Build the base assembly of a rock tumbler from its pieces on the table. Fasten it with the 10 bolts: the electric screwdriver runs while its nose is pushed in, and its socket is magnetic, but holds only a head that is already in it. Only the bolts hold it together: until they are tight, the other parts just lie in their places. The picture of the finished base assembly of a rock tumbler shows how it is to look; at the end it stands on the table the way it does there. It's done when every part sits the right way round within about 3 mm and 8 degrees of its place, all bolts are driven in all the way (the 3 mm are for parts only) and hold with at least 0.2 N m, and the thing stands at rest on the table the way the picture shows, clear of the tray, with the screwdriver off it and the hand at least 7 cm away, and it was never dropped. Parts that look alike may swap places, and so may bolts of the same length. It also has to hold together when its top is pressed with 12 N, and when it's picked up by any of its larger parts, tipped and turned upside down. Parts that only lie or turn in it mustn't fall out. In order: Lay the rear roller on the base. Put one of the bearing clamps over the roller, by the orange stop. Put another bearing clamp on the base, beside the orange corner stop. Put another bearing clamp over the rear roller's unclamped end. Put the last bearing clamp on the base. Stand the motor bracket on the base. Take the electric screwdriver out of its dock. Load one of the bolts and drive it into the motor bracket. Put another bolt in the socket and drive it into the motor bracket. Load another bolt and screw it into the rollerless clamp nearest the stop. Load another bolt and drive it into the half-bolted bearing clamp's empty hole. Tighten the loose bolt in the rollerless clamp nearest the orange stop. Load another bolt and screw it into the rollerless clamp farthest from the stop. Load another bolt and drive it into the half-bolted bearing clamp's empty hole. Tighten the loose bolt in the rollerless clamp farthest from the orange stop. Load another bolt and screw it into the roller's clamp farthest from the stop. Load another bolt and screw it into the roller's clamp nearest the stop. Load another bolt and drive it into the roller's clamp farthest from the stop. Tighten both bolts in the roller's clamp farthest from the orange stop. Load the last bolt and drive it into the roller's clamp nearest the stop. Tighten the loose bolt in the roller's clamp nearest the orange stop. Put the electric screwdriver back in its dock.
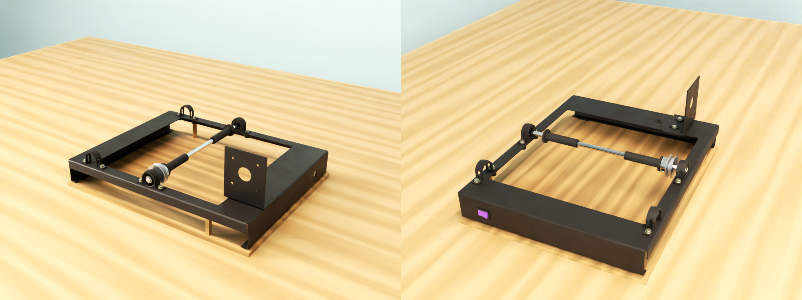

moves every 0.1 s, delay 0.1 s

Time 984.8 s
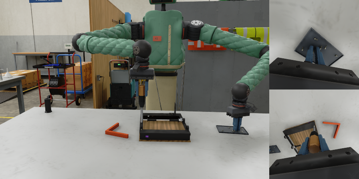C513 R506570500498600502401498513031e417506590 L637625521501600500403501474009e720524608

hold
hold
hold
hold
hold
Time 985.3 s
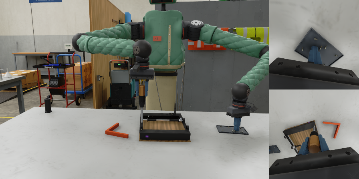C513 R506570500498600502401498513031e417506590 L637625521501600500403501474000e720524608

hold
hold
hold
L500499501500500500514
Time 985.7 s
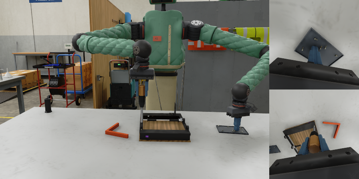C513 R506570500498600502401498513031e417506590 L637625521501600500403501474000e720524608

L500499501500500500510
hold
L499500501
hold
